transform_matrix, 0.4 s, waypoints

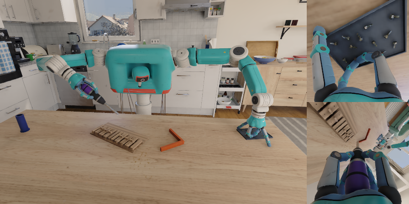R 432 -154 254, 0 74 -67, 18 66 73, 29, tips 0 -21 123, 21 0 122, 0 21 122, -22 0 122. L 343 655 3, 0 0 -100, -54 84 0, 0, tips 0 5 111, 88 0 115, 0 -6 111, -88 0 115. Base. Camera 1140 234 535, -91 -12 -40, -13 99 -2
right matrix: -0.984 0.176 -0.004 0.432 0.116 0.663 0.739 -0.154 0.133 0.727 -0.673 0.254; gripper: 0.029; thumb: 0.000 -0.021 0.123; index: 0.021 0.000 0.122; middle: 0.000 0.021 0.122; ring: -0.022 0.000 0.122
left matrix: -0.841 -0.541 0.001 0.343 -0.541 0.841 0.003 0.655 -0.002 0.002 -1.000 0.003; gripper: 0.000; thumb: 0.000 0.005 0.111; index: 0.088 0.000 0.115; middle: 0.000 -0.006 0.111; ring: -0.088 0.000 0.115
base: 0.000 0.000 0.000

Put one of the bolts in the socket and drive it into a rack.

right matrix: -0.984 0.176 -0.004 0.432 0.116 0.663 0.740 -0.154 0.133 0.728 -0.673 0.254; gripper: 0.015; thumb: -0.002 0.001 0.110; index: -0.001 -0.008 0.110; middle: -0.010 -0.003 0.108; ring: 0.011 -0.007 0.101
left matrix: -0.841 -0.541 0.003 0.343 -0.541 0.841 0.003 0.656 -0.004 0.001 -1.000 0.012; thumb: 0.000 0.001 0.107; index: 0.081 0.000 0.119; middle: 0.000 0.001 0.105; ring: -0.079 0.000 0.120
base: 0.000 0.000 -0.001
